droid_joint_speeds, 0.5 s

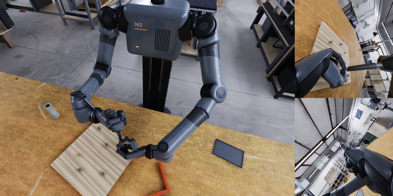R joints 12 15 -7 102 116 -64 16, 498 3 1102, -50 83 23, 86 47 17, 0, tips 69 94 79, 24 40 80, 6 36 75, -12 29 66. L joints 35 30 -48 69 131 -51 17, 525 -49 874, -51 -86 6, -76 48 44, 0, tips 17 -39 107, 24 -52 109, 6 -44 70, -13 -41 62. Torso joints 705. Base. Camera 780 136 1542, -63 -15 -76, -25 97 2

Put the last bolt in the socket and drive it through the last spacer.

[0.00, 0.00, 0.00, 0.00, 0.00, 0.00, 0.00, 1.00, 0.000, 0.000, 0.000, 0.000, 0.000, 0.000, 0.000, 0.000, 0.000, 0.000, 0.001, -0.002, 0.01, -0.02, 0.01, -0.04, 0.00, -0.02, -0.01, 1.00, 0.000, 0.000, 0.000, 0.000, 0.000, 0.000, 0.000, 0.000, 0.000, 0.000, 0.000, 0.000, 0.000, 0.000, 0.000, 0.000]
